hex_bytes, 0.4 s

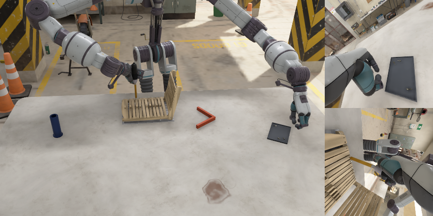R -82 802 1539, 90 43 9, -17 14 98, 0, tips 86 117 98, 31 58 100, 7 49 87. L 662 917 1260, -1 100 0, -17 0 98, 2, tips 24 -42 133, 27 -74 135, 9 -54 93. Base. Camera 966, 0 54 84, 100 0 0

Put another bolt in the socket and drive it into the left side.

8177FD80B800800800FFF800800800800800800800800800800800800800800800FC6800800800800800800800800800800800800
